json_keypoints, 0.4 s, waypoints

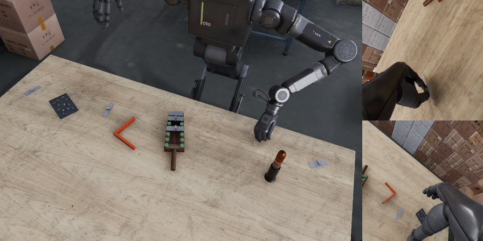R 353 -338 473, 0 0 -100, 100 0 0, 96, tips 15 -12 123, 21 106 124, 4 106 125, -13 107 122, -28 104 102. L 346 351 27, 8 22 -97, -94 34 0, 0, tips 15 -36 124, 16 -55 125, 7 -44 66, -10 -42 59, -21 -41 54. Base. Camera 1194 317 1083, -58 -25 -77, -40 92 1
{"right": {"points": [353.1, -338.6, 593.0, 294.9, -338.4, 473.0, 410.9, -338.4, 472.9], "thumb": [15.0, -12.0, 123.1], "index": [21.1, 105.6, 124.2], "middle": [4.0, 106.2, 125.3], "ring": [-12.5, 106.7, 121.6], "little": [-28.1, 104.4, 102.2]}, "left": {"points": [336.5, 324.5, 144.2, 336.5, 354.3, 27.5, 355.3, 347.5, 27.5], "thumb": [15.1, -36.2, 124.3], "index": [16.2, -54.8, 125.3], "middle": [6.6, -44.1, 66.4], "ring": [-9.8, -41.7, 59.0], "little": [-21.5, -40.7, 53.9]}, "base": [0.0, 0.0, 0.000]}

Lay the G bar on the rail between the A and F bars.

{"right": {"points": [353.3, -338.8, 592.9, 295.1, -338.5, 473.0, 411.1, -338.5, 472.8]}, "left": {"points": [323.9, 290.4, 129.0, 335.9, 352.9, 26.7, 354.7, 346.0, 26.7], "thumb": [16.0, -41.5, 122.1], "index": [16.9, -48.9, 123.3], "middle": [6.6, -44.0, 66.7], "ring": [-9.8, -41.0, 59.5], "little": [-21.4, -40.7, 53.8]}, "base": [0.0, -0.1, 0.000]}
